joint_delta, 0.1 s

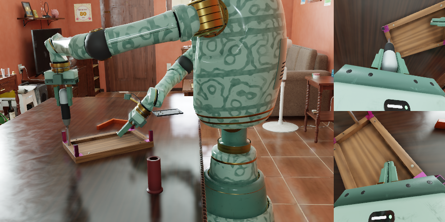R joints 55 11 -100 87 19 -66 -81, 461 62 33, 64 32 -70, 45 -89 0, 2. L joints 80 29 -77 62 110 -106 -7, 594 233 197, 1 -2 -100, -95 -30 0, 32. Torso joints 370. Base. Camera -227 1250 483, 36 -90 -26, -93 -37 -3

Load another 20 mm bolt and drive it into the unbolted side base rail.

R495497496485489514501499 L492497500492491510491490 B500500500
